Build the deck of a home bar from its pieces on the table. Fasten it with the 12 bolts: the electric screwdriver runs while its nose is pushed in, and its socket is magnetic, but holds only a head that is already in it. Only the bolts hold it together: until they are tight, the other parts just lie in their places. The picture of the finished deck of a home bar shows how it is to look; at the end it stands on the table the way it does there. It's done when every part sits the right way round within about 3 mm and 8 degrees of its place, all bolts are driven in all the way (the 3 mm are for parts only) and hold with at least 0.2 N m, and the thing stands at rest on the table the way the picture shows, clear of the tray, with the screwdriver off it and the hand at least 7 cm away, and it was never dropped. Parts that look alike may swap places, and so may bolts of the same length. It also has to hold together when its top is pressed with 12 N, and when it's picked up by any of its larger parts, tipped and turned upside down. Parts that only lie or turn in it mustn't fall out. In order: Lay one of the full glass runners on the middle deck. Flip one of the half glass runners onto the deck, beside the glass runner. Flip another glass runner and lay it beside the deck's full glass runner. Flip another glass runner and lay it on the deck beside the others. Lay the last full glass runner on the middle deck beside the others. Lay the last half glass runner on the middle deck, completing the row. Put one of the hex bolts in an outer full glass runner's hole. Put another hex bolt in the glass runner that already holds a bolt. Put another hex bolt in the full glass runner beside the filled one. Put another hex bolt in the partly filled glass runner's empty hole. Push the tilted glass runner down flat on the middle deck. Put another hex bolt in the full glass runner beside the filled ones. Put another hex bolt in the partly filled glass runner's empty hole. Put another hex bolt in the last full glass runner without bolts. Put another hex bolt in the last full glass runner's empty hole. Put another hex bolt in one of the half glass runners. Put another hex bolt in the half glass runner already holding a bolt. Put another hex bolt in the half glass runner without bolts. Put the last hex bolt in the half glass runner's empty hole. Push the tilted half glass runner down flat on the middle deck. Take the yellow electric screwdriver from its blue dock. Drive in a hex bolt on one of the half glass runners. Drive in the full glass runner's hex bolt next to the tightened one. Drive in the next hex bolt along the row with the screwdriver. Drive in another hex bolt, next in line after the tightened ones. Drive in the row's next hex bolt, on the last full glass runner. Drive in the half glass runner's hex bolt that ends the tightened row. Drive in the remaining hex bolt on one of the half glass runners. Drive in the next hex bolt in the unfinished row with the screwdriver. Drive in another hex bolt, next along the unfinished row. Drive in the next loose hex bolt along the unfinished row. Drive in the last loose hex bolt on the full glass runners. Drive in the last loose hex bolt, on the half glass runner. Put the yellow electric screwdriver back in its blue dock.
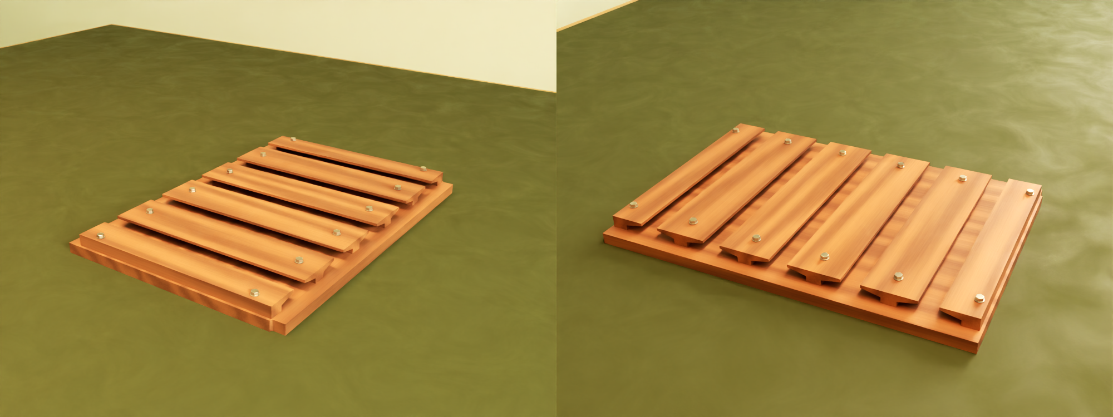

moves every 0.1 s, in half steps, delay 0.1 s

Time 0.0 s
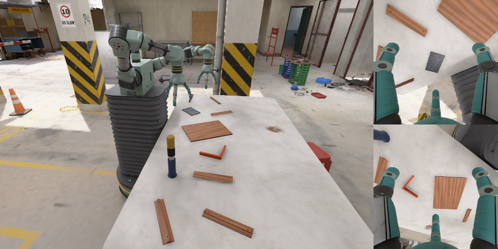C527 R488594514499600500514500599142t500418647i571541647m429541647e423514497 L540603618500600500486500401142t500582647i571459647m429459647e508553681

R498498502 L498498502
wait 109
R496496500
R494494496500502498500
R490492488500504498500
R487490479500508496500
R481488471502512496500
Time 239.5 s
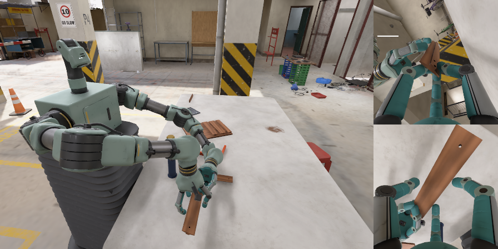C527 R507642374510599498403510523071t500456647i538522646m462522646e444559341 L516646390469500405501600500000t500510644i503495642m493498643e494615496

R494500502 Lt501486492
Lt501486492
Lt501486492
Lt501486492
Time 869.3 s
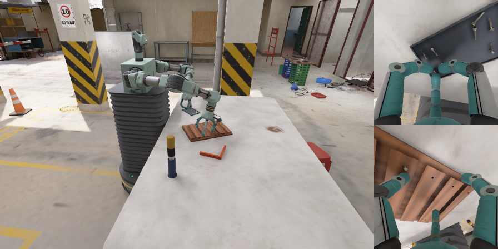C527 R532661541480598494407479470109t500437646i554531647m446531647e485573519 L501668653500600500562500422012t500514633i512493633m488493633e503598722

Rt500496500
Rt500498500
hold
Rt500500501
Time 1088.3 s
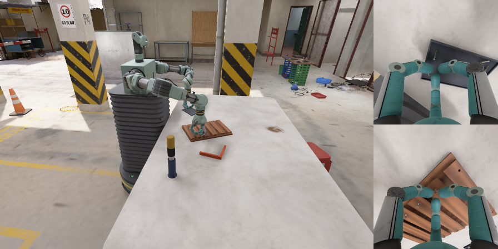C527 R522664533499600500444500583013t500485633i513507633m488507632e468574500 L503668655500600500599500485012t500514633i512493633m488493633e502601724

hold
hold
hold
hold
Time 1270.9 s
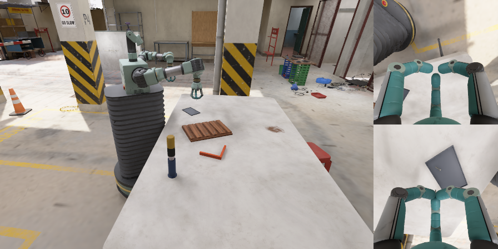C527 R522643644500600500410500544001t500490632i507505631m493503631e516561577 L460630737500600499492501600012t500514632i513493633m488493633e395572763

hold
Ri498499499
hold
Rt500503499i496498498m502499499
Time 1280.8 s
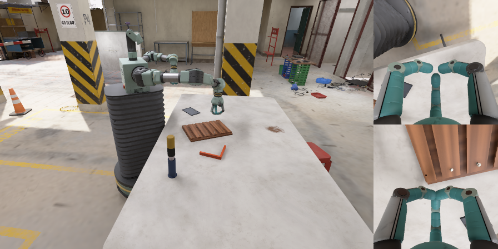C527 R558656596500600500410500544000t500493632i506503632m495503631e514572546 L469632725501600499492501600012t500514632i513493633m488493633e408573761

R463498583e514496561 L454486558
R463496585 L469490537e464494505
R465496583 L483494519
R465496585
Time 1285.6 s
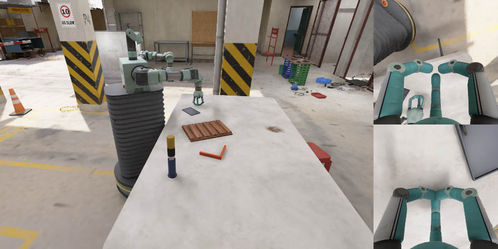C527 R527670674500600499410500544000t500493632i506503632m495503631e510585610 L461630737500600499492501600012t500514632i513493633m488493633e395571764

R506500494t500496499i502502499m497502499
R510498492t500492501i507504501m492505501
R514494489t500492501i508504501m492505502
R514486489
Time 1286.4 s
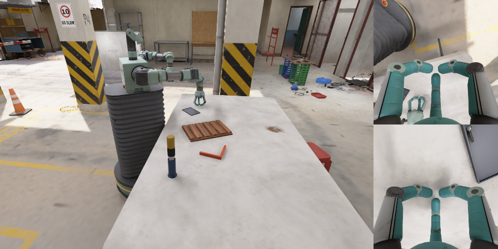C527 R530668672500600499410500544013t500485633i513508633m487507633e511584609 L461630737500600499492501600012t500514632i513493633m488493633e395571764

R491464516
R491458522
R489452528
R489452530
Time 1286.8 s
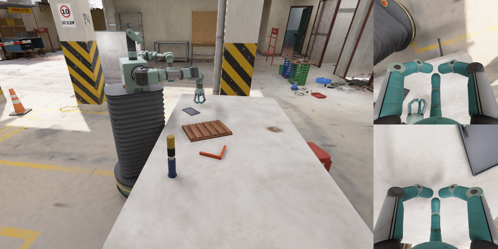C527 R530664675500600499410500544012t500486633i512507633m488507633e510581611 L461630737500600499492501600012t500514632i513493633m488493633e395571764

R487454528
R489462522
R491472514
R494482508
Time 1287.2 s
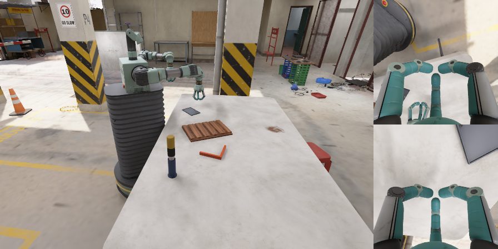C527 R528657679500600499410500544012t500486633i512507633m488507633e508577614 L461630737500600499492501600012t500514632i513493633m488493633e395571764

hold
hold
hold
hold
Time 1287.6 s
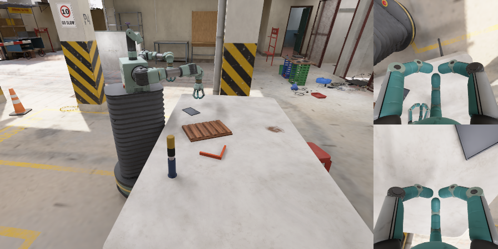C527 R528655681500600499410500544012t500486633i512507633m488507633e508576616 L461630737500600499492501600012t500514632i513493633m488493633e395571764

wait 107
R498494496 L500498494500502500500
R498486494 L505498486500508500500
R498474490502500500500 L511500470500516500500
R497462476506500500500 L522502449502530500500
R498454458510500502500 L533504427502544500500
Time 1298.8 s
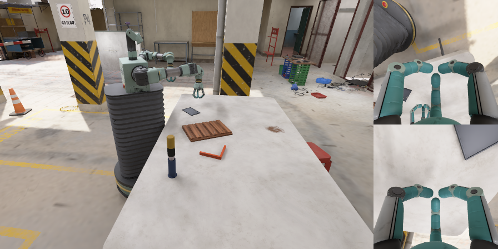C527 R528653680500600500410500544012t500486633i512507633m488507633e508575615 L462630735500600499497501600012t500514632i513493633m488493633e397571763

R499450432514500503500 L546504408500560500500
R499448410518500503500 L554504392500570500500
R500454388522500503500 L559506380500576500500
R499458374526500501500 L561508372500580500500
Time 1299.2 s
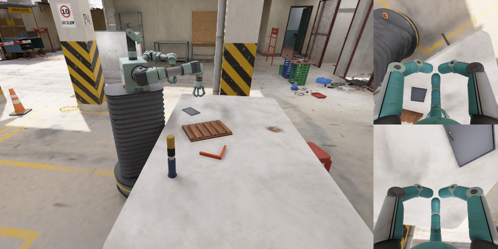C527 R528646671499600507410496544012t500486633i512507633m488507633e513570602 L468631722500600500526500596012t500514632i513493633m488493633e408571761

R497462368528500503500 L561510370500580500500
R495462366528500503500t500499500i501500500m499501500 L561510368500580500500
R495464366528500503500 L559510370500580500500
R495468366528500503500 L561510370498580498500e621490421
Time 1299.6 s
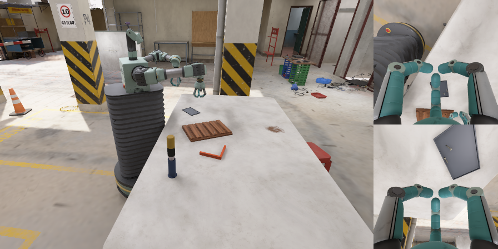C527 R528641652498598521410489543013t500485633i512507633m488507633e518567575 L478633702500600500564500577012t500514632i513493633m488493633e427570754

R495468364528500503500 L559510372498580498500
R497468364528500503500 L559508372498580498500
R497466364530500503500 L557510374500580500500
R497466366528500503500 L557510374500580500500
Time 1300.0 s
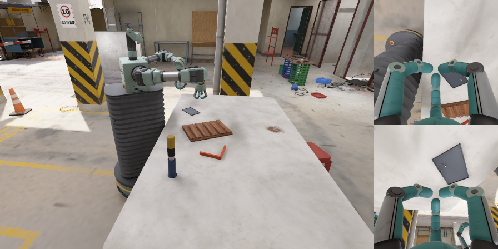C527 R528636632497594535410482540014t500485633i513507633m487508633e514569547 L488635683500600500590500544012t500514632i513493633m488493633e445568742

R495464368528500503500 L557508376500580500500
R495464374528500501500 L557506378500580498500
R492466386526500501500 L557508378498580498500
R494472402522500501500 L555510378498578498500
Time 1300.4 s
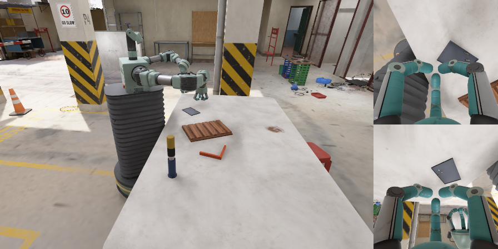C527 R527631612496587549411475537014t500485633i513507633m487508633e503573522 L497637664500600500600500504012t500514632i513493633m488493633e460567726

R495478426516500501500 L550512388498572500500
R496486448 L546510404500562498500
R497490470506500500500 L535506427500548498500
L524502451500534498500
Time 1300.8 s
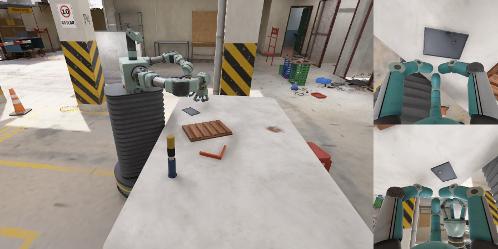C527 R527628600496582557411472535014t500485633i513507633m487508633e492575508 L505639647500600500594500467012t500514632i513493633m488493633e469567709

L513500472
L505498486
hold
hold
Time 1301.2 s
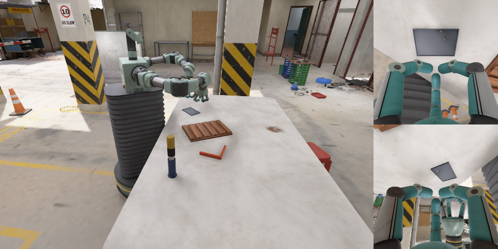C527 R527628599496582557411471535014t500485633i513507633m487508633e491575507 L508639642500600500590500456012t500514632i513493633m488493633e472567702

hold
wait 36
L498498502
L502504498500492500500
L506512494500480500500
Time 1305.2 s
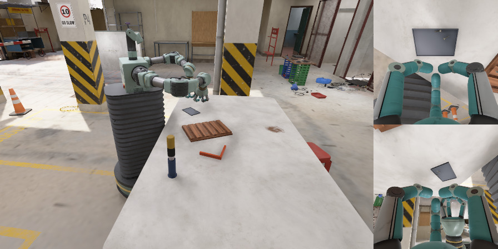C527 R527628599496582557411471535014t500485633i513507633m487508633e491575507 L508639642500600500590500456012t500514632i513493633m488493633e472567702

L517530487500456500500
L527548479498430500500
L539566469498404500500
L547580464498386498500
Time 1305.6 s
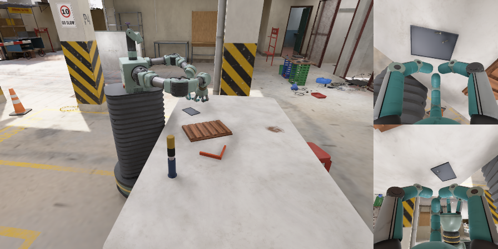C527 R527628599496582557411471535014t500485633i513507633m487508633e491575507 L511644640500600500598500479012t500514632i513493633m488493633e473570699

L547584462500384498500
L543584466500392498500
L533576473500414498500
L523568483500436498500
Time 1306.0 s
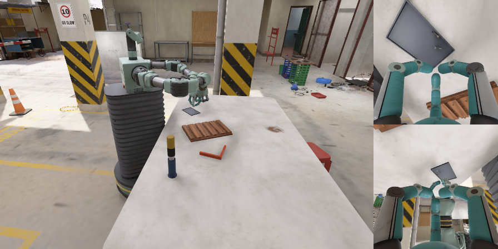C527 R527628599496582557411471535014t500485633i513507633m487508633e491575507 L518657634500600500593500536012t500514632i513493633m488493633e476582691

L512558490500462500500
L506548496500480500500
L500534500
L498524500
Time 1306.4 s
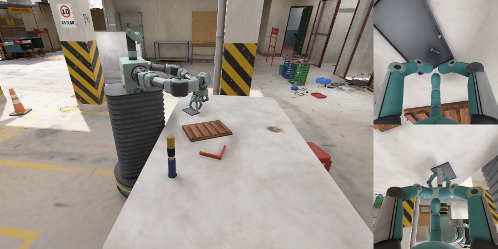C527 R527628599496582557411471535014t500485633i513507633m487508633e491575507 L521666632500600500583500556012t500514632i513493633m488493633e476590685

L498512502
hold
hold
hold
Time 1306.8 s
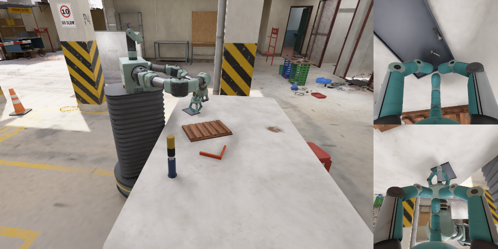C527 R527628599496582557411471535014t500485633i513507633m487508633e491575507 L521669632500600500583500556012t500514632i513493633m488493633e475593684

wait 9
L496498506500500498500
L491498520502498496500
L487500536504498494500
L482502545504498492500
L482506545
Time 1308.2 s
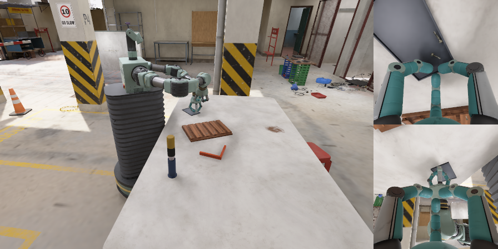C527 R527628599496582557411471535014t500485633i513507633m487508633e491575507 L520669635502600501582498557012t500514632i513493633m488493633e475592689

L487510534502500494500
L491514518
L494514506
L496512502
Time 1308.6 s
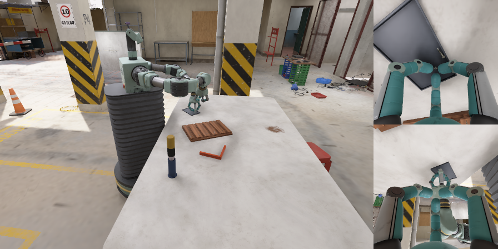C527 R527628599496582557411471535014t500485633i513507633m487508633e491575507 L518670640504600502582495557012t500514632i513493633m488493633e474593693

L496508500
Lt500499500i499501499m501500500
L498502500500498500500t500497499i496502498m504502498
L498502500500496500500t500497498i495503497m505502497
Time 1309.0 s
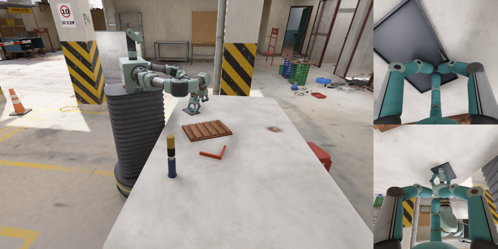C527 R527628599496582557411471535014t500485633i513507633m487508633e491575507 L518672640505600502582495557012t500514632i512493632m488493632e474594693

L498500500500498500500t500496498i495503497m505502497
L498498500500500500500i496502498m504502498
L498496500500500500500
hold
